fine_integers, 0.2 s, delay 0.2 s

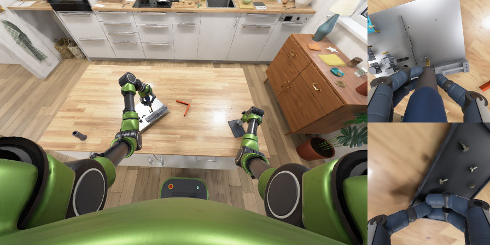R 611 -416 4, 2 29 -96, -73 66 19, 0, tips 0 -5 127, 12 5 129, -12 4 129. L 668 278 170, 0 1 -100, 45 -89 -1, 19, tips 0 18 145, 12 -17 146, -12 -19 146. Base. Camera 102 3 876, 50 2 -87, 4 -100 0
61143,-41623,368,-11880,27373,3961,0,0,-479,12705,1151,478,12884,-1152,396,12915,66803,27757,16990,-30490,-7299,-83,1888,0,1752,14521,1151,-1746,14569,-1151,-1945,14636,0,0,0

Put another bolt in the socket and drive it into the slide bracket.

61130,-41635,284,-11853,27362,3973,0,0,-255,12591,1151,303,12855,-1151,270,12840,66830,27757,16659,-30484,-7298,-95,432,0,-856,13311,1152,357,13666,-1151,633,13457,11,-1,-2
